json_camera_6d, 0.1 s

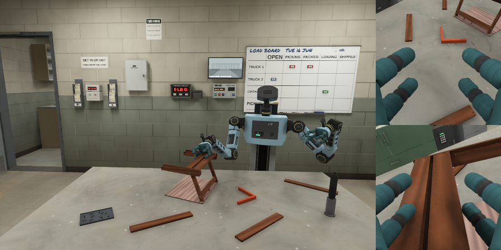R 73 176 1330, -36 33 -87, -89 18 43, 52, tips 19 -34 131, 19 34 131, -19 34 132, -19 -34 131. L 756 88 1351, -84 41 -36, -45 -16 88, 46, tips 19 31 131, 19 -31 131, -19 -31 131, -19 31 131. Base. Camera 625, 0 -98 -18
{"right": {"position": [0.073, 0.176, 1.330], "rotation": [-0.294, -0.928, -0.228, -0.886, 0.175, 0.429], "gripper": 0.052, "thumb": [0.019, -0.034, 0.131], "index": [0.019, 0.034, 0.131], "middle": [-0.019, 0.034, 0.132], "ring": [-0.019, -0.034, 0.131]}, "left": {"position": [0.756, 0.088, 1.351], "rotation": [-0.299, -0.898, -0.321, -0.452, -0.163, 0.877], "gripper": 0.046, "thumb": [0.019, 0.031, 0.131], "index": [0.019, -0.031, 0.131], "middle": [-0.019, -0.031, 0.131], "ring": [-0.019, 0.031, 0.131]}, "base": [0.000, 0.000, 0.000]}

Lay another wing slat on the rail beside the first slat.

{"right": {"position": [0.074, 0.176, 1.329], "rotation": [-0.294, -0.928, -0.228, -0.886, 0.176, 0.429], "gripper": 0.052, "thumb": [0.019, -0.034, 0.131], "index": [0.019, 0.034, 0.131], "middle": [-0.019, 0.034, 0.132], "ring": [-0.019, -0.035, 0.131]}, "left": {"position": [0.756, 0.088, 1.351], "rotation": [-0.300, -0.898, -0.321, -0.452, -0.163, 0.877], "gripper": 0.046, "thumb": [0.019, 0.031, 0.131], "index": [0.019, -0.031, 0.131], "middle": [-0.019, -0.031, 0.131], "ring": [-0.019, 0.031, 0.131]}, "base": [0.000, 0.000, 0.000]}
